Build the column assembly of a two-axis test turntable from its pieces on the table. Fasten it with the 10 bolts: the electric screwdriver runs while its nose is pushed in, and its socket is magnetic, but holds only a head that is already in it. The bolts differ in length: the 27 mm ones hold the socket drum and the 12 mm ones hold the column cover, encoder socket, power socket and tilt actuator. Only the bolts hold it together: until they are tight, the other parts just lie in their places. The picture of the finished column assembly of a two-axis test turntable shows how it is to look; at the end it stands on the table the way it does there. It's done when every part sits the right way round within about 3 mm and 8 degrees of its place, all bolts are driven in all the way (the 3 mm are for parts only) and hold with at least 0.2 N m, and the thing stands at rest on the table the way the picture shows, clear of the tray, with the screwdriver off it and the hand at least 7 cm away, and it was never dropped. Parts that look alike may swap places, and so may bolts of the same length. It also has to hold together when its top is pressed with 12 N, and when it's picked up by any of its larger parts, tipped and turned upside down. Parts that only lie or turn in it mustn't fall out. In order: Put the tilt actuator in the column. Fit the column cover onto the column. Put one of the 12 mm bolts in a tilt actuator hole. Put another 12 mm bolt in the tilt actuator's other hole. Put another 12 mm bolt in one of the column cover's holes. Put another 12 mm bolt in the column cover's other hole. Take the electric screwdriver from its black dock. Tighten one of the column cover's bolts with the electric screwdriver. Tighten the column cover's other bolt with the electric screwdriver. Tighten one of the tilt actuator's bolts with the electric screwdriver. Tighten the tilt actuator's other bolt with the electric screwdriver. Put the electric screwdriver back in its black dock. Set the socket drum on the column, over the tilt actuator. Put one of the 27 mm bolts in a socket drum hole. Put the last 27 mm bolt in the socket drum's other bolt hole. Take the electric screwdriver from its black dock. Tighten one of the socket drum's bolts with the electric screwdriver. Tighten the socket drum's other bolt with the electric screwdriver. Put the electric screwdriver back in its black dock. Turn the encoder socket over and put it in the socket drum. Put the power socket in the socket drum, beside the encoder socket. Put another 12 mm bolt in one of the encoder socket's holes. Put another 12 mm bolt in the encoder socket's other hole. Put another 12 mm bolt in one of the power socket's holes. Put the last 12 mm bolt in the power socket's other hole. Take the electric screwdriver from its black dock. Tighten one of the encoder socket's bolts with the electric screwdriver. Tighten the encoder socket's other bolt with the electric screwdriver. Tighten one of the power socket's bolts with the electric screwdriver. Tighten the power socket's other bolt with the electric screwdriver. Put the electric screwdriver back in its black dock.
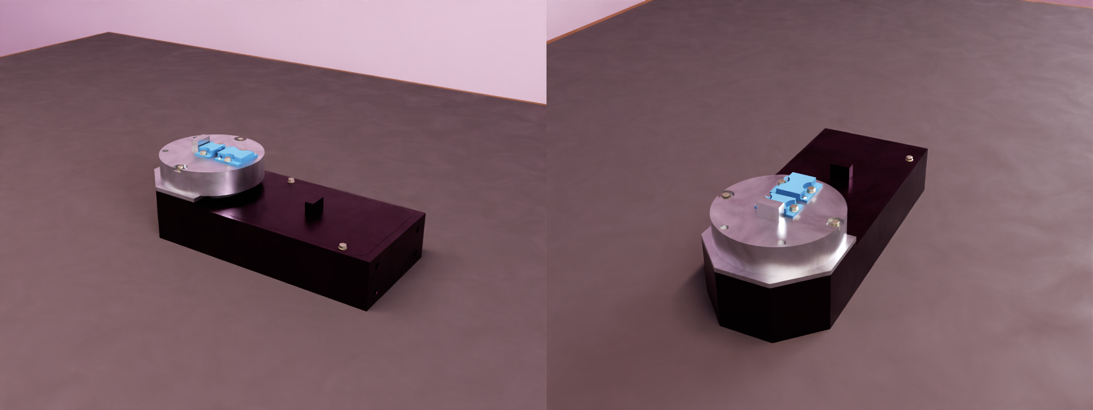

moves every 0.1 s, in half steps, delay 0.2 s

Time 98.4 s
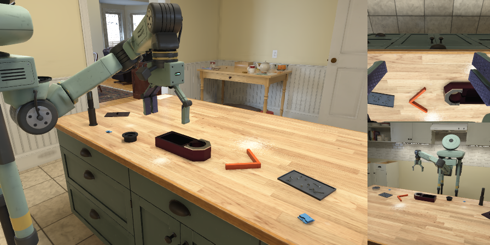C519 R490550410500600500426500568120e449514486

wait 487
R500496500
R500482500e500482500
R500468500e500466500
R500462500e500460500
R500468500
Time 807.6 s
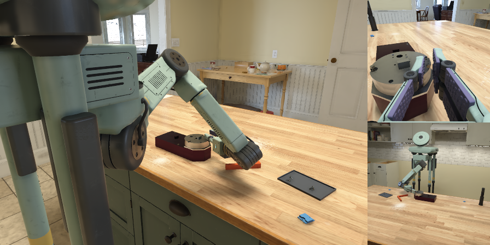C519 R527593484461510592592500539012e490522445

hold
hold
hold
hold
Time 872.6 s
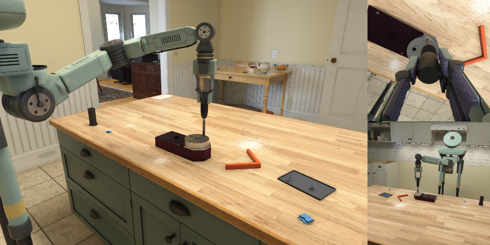C519 R521556494500600500596500472030e433514505

hold
hold
R498508501
hold
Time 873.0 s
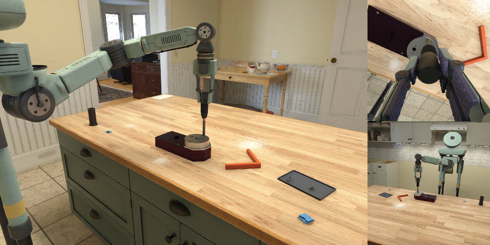C519 R521556494500600500596500472030e433514505

R501510502
hold
hold
R500508500
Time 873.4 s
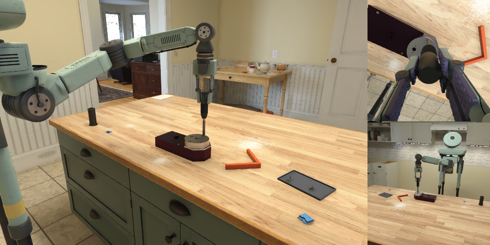C519 R521556494500600500596500473030e433514505

hold
hold
hold
hold
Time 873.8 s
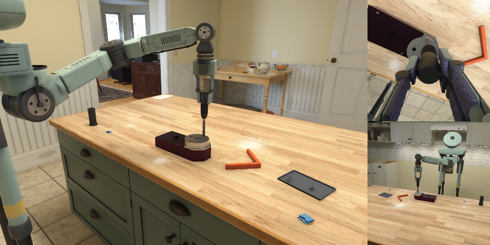C519 R521556494500600500596500472030e433514505

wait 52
R500502503
R500494503
R500488503
R498480501
R488472507
R471472515
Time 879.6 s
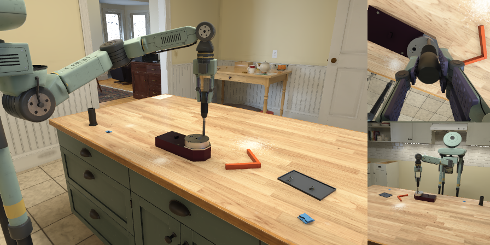C519 R521555494499600499596500472030e433513504

R454474529
R440472540
R428468547
R417468550
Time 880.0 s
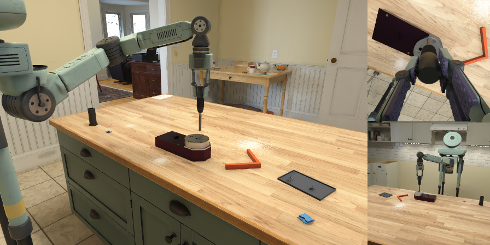C519 R516550498500600500596500472030e428511507

R411466552
R411468552
R414470550
R414472550e425498518
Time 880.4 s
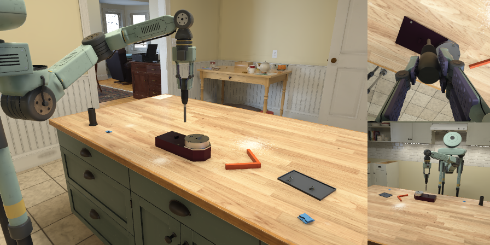C519 R497543509500600500596500472029e408506515

R412474554
R411478555
R411482555
R411488552
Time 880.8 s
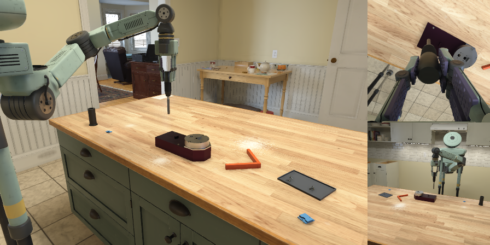C519 R481538519500600500596500472030e395506517

R410494553
R411498555
R411500558
R409502556
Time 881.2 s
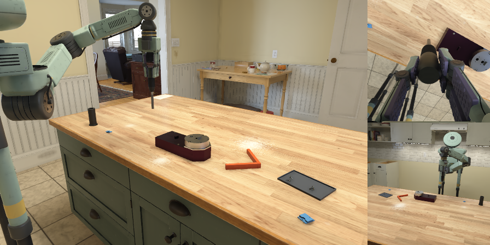C519 R460535531500600500596500472030e374507519

R411502555
R411500558
R412498557e440492479
R408500557
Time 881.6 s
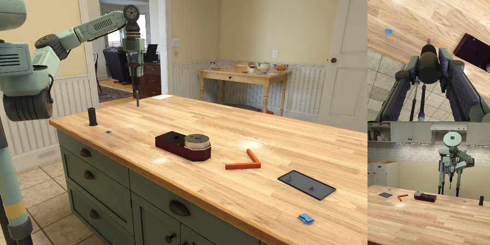C519 R441536543500600500596500472030e360510517

R408500555
R407504556
R408508555
R411512555e459494477
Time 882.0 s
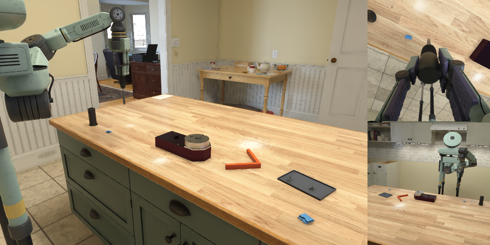C519 R424536554500600500596500472030e351510514

R412516557
R412516557e469500484
R414518552
R413518551
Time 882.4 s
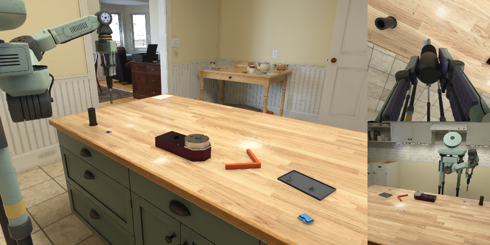C519 R403539567500600500596500472030e340511509

R417518550
R422520549
R431516542
R442510533
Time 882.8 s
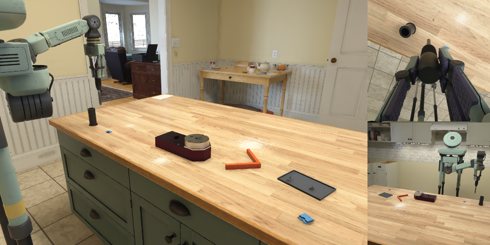C519 R384544578500600500596500472030e336514508

R457506523
R476504514
R486502508
R491502505
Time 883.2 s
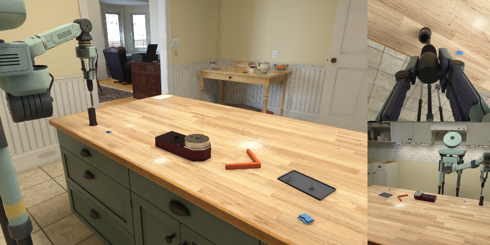C519 R373546584500600500596500472030e336515508

hold
hold
R500498500
hold
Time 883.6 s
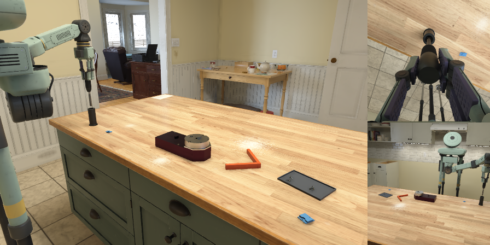C519 R372547585499600500596501472030e335516508

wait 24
R500500500
R503510500
R503524500
R500540500
R497550500
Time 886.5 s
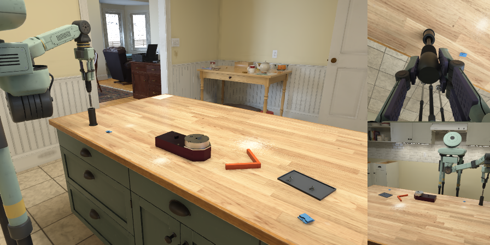C519 R372548586499600500596501472030e335516508

R498554501
R501556502
R503552500
R502546499
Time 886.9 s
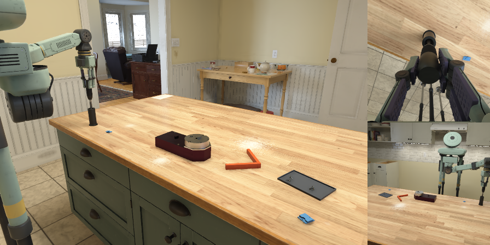C519 R372561586499600500596501472030e332522508

R502534499
R502526499
R500518500
R499514498
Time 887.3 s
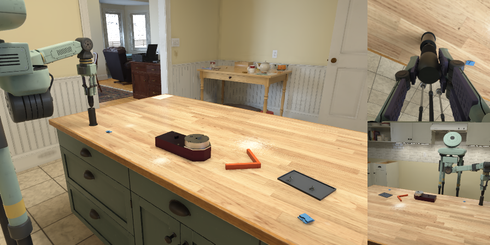C519 R372569586499600500596501472030e330527508

R499510498
R499508498
R500508500
R502508499
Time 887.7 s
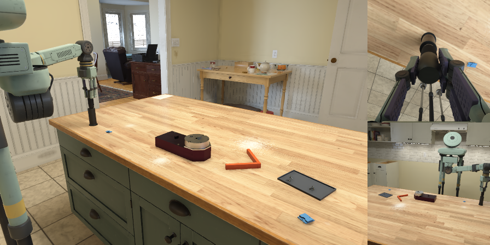C519 R372571586499600500596501473030e329528508

R503504500
hold
hold
hold
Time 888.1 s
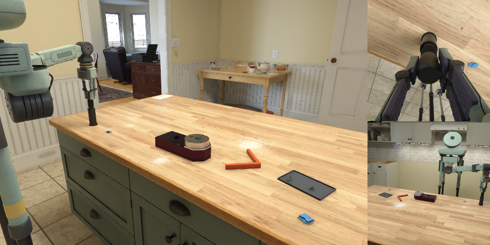C519 R372573585499600500596501473030e329528508

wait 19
R503502500500500497516
hold
hold
hold
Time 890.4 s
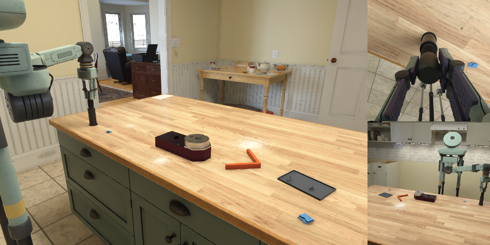C519 R372573585499600500596500473037e329528508

hold
hold
R500496500
R500484500
R500468503
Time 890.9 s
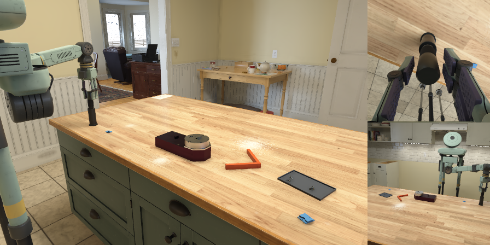C519 R372573585500600500596500473046e329528508

R501452502
R500436500
R500420497
R502410496
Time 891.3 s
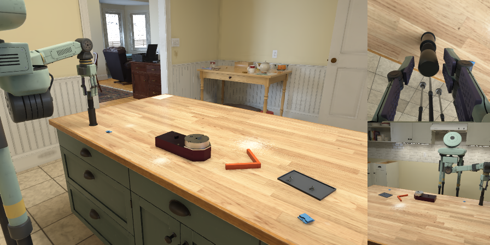C519 R372565586500600500596500473046e331524508

R512406486498502501500
R526408472498504501510
R545432454498508501500
R563458440498510501500
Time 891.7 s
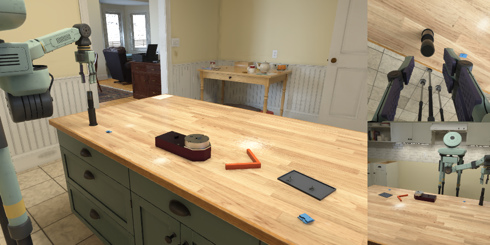C519 R373549584500600499596500472046e334516508

R572482433496510501500
R575496428496512501500
R574512429496512501500
R571528431496510501500
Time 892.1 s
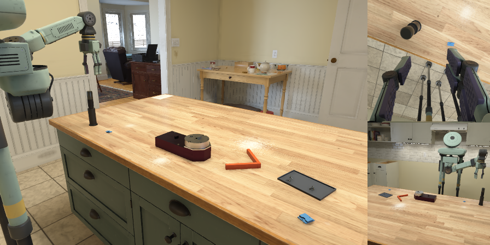C519 R387538571499600498594501465056e335510506

R559552443496508501500
R545574457497508500500e491540512
R529594472e485544510
R516600488e483524498
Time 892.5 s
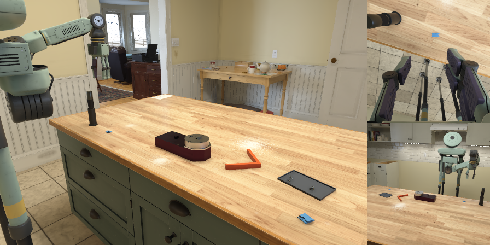C519 R400546558497600497591502458056e334514507

R505604496
R499606498499500498500
R497608502
R497606502
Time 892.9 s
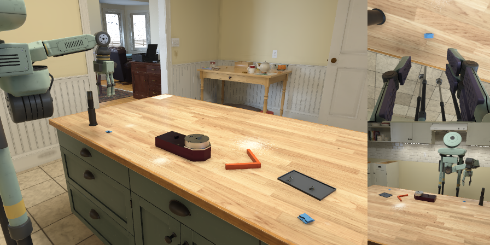C519 R403564555497600496590501457056e332518507

R498600501
R498592501
R500580500
R502564499
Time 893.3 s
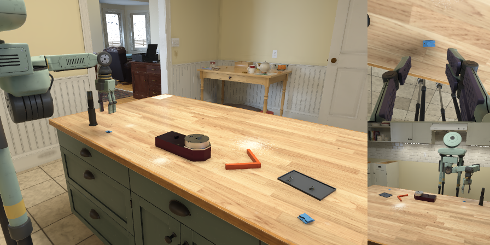C519 R403586555497600496590501457056e329529508

R503544498
R502524499
R499514498
R497508500500500500500
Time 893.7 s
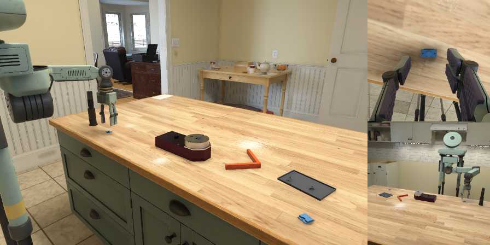C519 R403600555498600496590500457056e329535509

hold
hold
hold
hold
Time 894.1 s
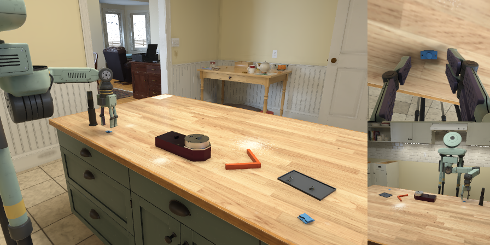C519 R403602555498600496590500457056e328536509

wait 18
R500500500500500500486
R501506502
R501516502
R502522499
R502522499500498500500
R502522499
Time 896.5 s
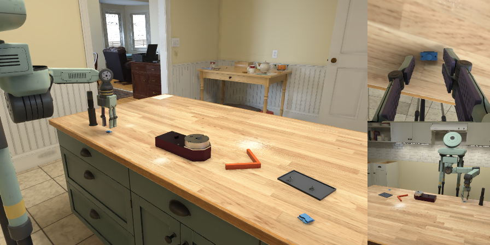C519 R403604555497600496590500457042e329538509

R500522500
R500518500
R500512500
R500508500
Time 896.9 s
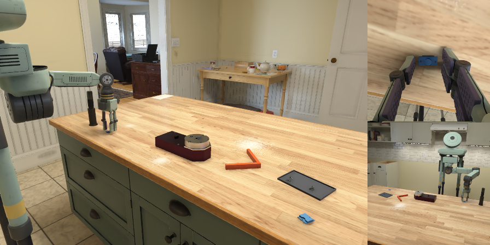C519 R403609555497600495591500458042e329540510

hold
hold
R500500500500500500460
R500500500500500500460
